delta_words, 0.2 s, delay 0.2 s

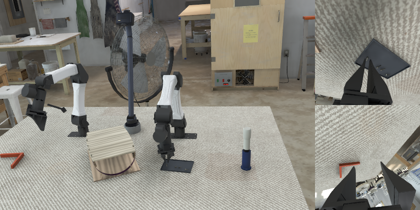R -654 666 1451, -22 85 -47, 43 -35 -83, 69. L -23 823 1311, 2 99 -16, 99 0 12, 11. Camera 852, -3 37 93, 100 8 0

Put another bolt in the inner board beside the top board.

R right 0 tipaway 0 L left 1 down 10 near 3 tipnear 1 ccw 2
